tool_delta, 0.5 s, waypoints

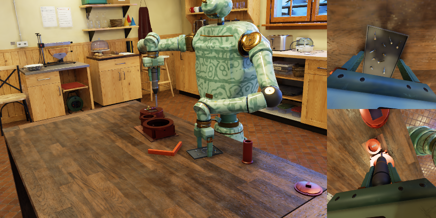R -69 316 1657, 0 100 1, 97 0 25, 36. L 160 601 1291, 0 100 1, 32 1 -95, 96. Base. Camera 615, -2 29 96, 100 6 0

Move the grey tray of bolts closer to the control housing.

R500500499500500500490 L500500501500500500514 B500500500
